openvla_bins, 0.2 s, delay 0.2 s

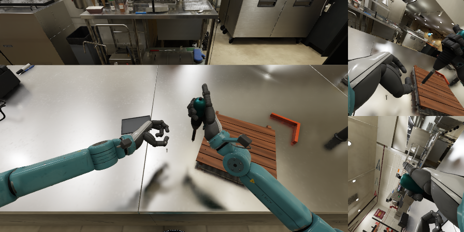R 24 -37 430, -90 -39 -19, 17 -73 66, 0, tips 66 96 78, 20 29 79, 5 25 65. L -16 70 535, 93 24 28, 0 74 -67, 7, tips 18 -31 106, 18 -63 108, 7 -43 74. Base. Head 0 48. Camera 591, 0 -67 -74

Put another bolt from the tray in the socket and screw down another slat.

128 128 128 128 128 128 0 128 128 128 128 128 128 128 128 128 128 128 128 128 128 128 21 128 128 128 128 128 128 128 128 128 128 114 128 128 128
